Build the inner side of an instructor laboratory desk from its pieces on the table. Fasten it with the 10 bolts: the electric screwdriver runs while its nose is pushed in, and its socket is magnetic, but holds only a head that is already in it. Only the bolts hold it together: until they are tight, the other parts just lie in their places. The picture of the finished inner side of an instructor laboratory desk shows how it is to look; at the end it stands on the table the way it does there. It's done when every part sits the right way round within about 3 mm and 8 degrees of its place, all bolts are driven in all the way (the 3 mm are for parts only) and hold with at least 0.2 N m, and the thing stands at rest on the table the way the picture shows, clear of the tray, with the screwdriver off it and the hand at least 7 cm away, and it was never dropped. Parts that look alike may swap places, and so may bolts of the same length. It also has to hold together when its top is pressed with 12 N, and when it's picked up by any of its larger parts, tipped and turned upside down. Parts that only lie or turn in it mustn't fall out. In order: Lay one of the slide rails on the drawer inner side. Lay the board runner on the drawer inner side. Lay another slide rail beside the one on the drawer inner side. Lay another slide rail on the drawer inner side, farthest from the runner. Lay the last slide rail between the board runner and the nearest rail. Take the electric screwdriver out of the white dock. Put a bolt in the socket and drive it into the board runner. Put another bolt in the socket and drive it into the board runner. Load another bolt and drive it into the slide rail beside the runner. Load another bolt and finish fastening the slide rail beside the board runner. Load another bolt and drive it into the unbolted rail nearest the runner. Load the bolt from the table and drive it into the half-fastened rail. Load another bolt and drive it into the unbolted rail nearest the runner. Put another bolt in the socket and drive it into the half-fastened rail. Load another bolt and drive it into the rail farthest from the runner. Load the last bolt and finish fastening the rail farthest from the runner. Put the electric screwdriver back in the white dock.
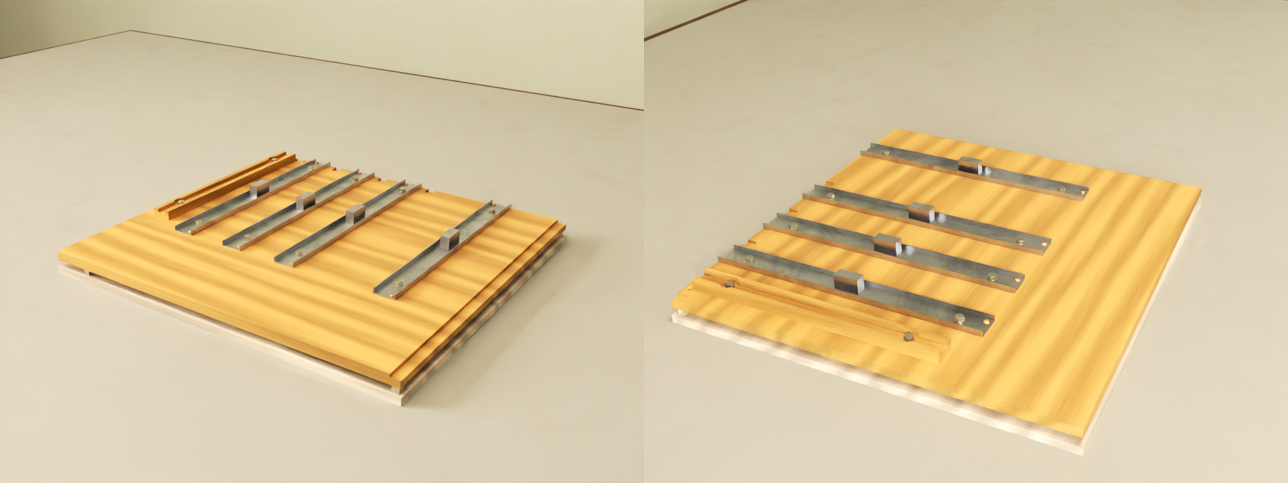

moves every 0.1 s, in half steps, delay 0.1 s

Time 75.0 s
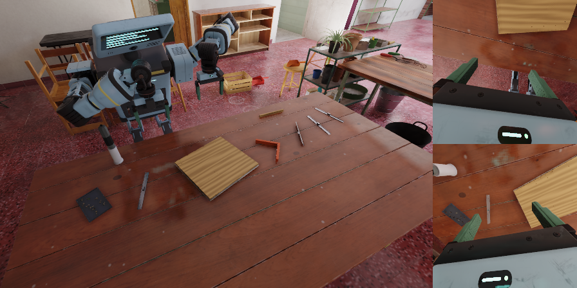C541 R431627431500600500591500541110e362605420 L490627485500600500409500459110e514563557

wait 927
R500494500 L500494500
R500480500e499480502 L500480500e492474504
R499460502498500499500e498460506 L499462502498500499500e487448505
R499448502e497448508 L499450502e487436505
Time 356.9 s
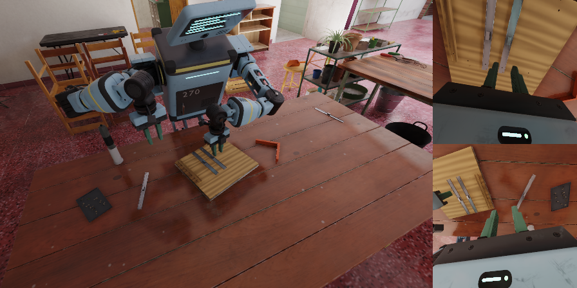C541 R441624396500600500423500437030e370593415 L498672427500600501576500565027e562627467

L500500500498500499505
hold
hold
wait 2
L500500500502500501503
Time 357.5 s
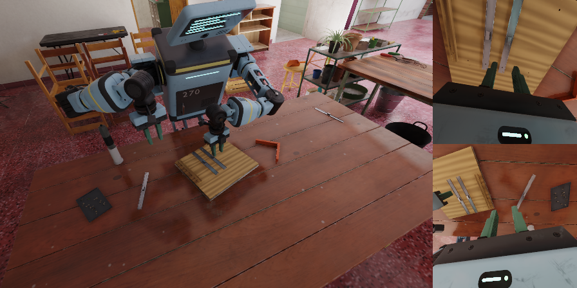C541 R441624396500600500423500437030e370593415 L498672427501600500576500565032e562627467

hold
L500500500500500500494e492520504
hold
hold
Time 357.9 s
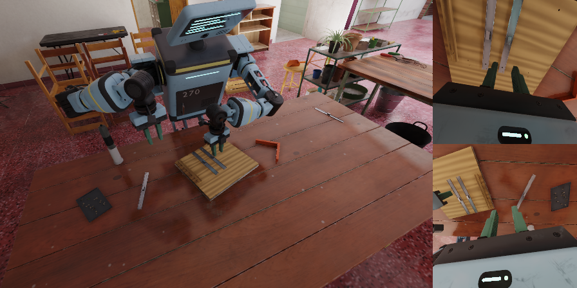C541 R441624396500600500423500437030e370593415 L498672427500600501576500565029e562629468

L500500500
hold
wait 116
L510500507500496500500e513492502
L522500513500488500500e530482506
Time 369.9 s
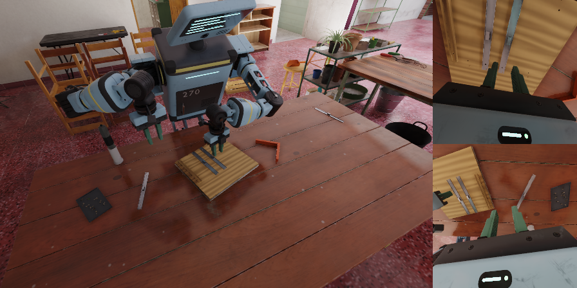C541 R441624396500600500423500437030e370593415 L498672427500600500576500565030e562630468

L542500527500478500500
L558500543500472500500e564490535
L574500552500464500500e578480545
L585500557500458500500
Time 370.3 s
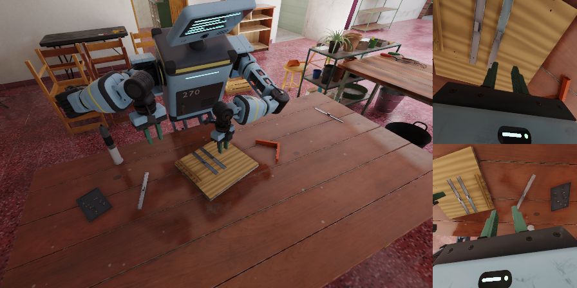C541 R441624396500600500423500437030e370593415 L506672433500600500566500575030e572627472

L588504559500456500500
L588504562501456498500
L590504560501458498500
L591506559502458501500e567490593
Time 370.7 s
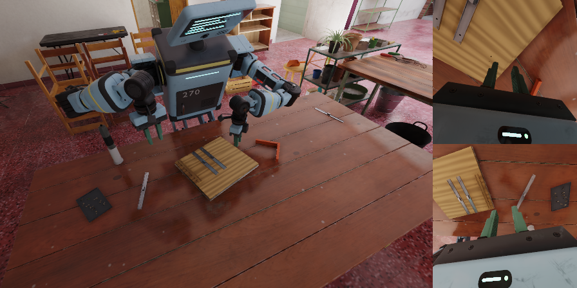C541 R441624396500600500423500437030e370593415 L525672446501600500538500593030e589627488

L588504559502456501500
L585502560500456500500
L584500559500456500500
L584500559501458498500
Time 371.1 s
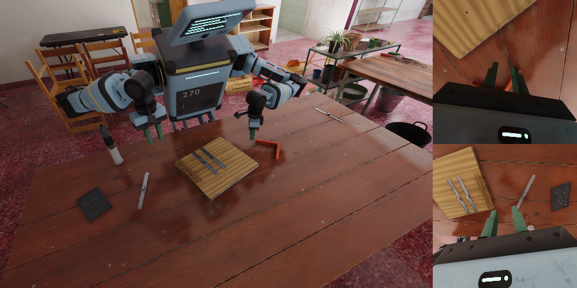C541 R441624396500600500423500437030e370593415 L545673459500600500505500600030e603624510

L584500559501458498500
L585502560500456500500
L586502558500456500500
L589502555500458500500
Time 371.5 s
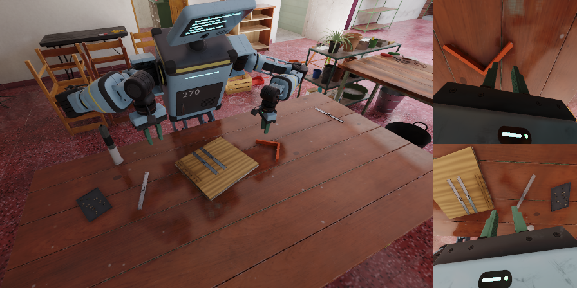C541 R441624396500600500423500437030e370593415 L564673472500600500472500596030e610618534

L590502556500458500500
L591500559500456500500
L591500559500456500500
L589502558500456500500
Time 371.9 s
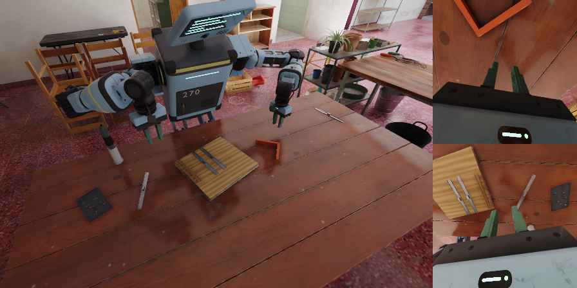C541 R441624396500600500423500437030e370593415 L583673485500600500442500582030e610607557

L587504556500456500500
L586504558500458500500
L586502558501458498500
L587500556501456498500
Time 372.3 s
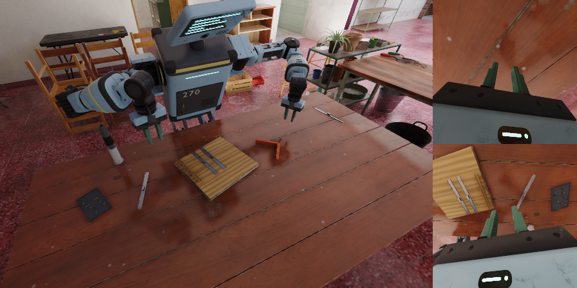C541 R441624396500600500423500437030e370593415 L603674498500600500419500558030e605597572

L589502558500456500500
L587504561500458500500e483482527
L585504560500458500500
L584504559500456500500
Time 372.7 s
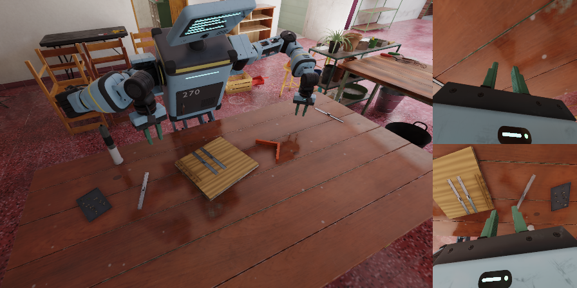C541 R441624396500600500423500437030e370593415 L622674511500600500404500528030e601591579

L582506560500456500500
L585504560500456500500
L587504561501456498500
L587502561501458498500
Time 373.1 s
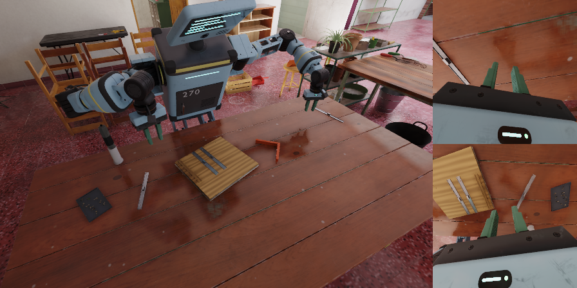C541 R441624396500600500423500437030e370593415 L641675524500600500400500495030e600589581

L585500560500458500500
L586500558500456500500
L579502551501460498500
L569502544501466498500
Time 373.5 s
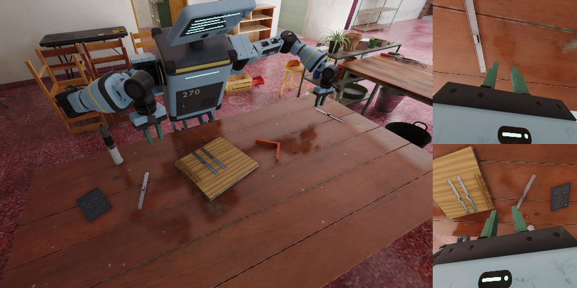C541 R441624396500600500423500437030e370593415 L660676537499600500407499462030e602592578

L550502533501476498500
L531502522501484498500
L516502511
hold
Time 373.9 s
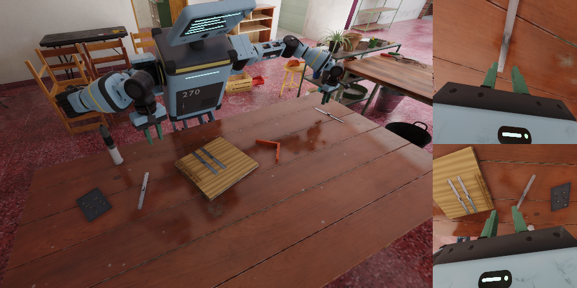C541 R441624396500600500423500437030e370593415 L672676545500600500417500445030e604597573

L500500500500500500500
hold
hold
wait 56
L502502497500500500503
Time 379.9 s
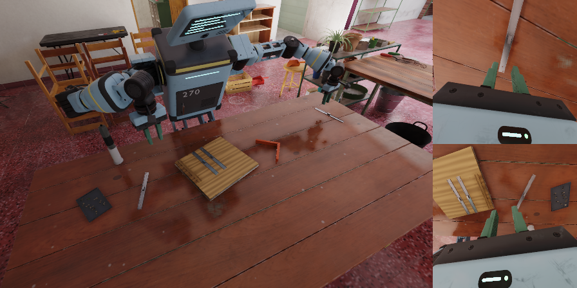C541 R441624396500600500423500437030e370593415 L672676545500600500417500444030e605597573

L508510489
L517522475498500499492
L525534464
L528538461500500500490
